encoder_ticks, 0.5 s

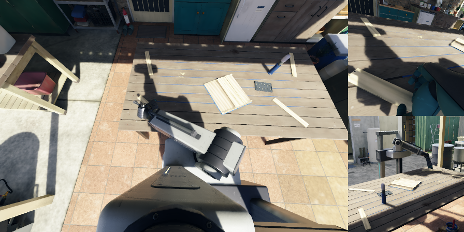R joints -57 64 17 -44 -57 128, 424 382 25, 19 33 -92, 75 -65 -8, 25, tips 16 18 106, 17 79 105, 6 36 86, -9 32 78, -18 32 69. Torso joints 690. Base. Camera 9 174 884, 36 1 -93, 3 -100 0
1399,2779,17,1552,1397,3508,25,16,18,106,17,79,105,6,36,86,-9,32,78,-18,32,69,690,0,0,2048

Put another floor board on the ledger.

1404,2770,19,1548,1409,3508,25,16,18,106,17,79,105,6,37,86,-9,32,78,-18,33,71,690,0,0,2048
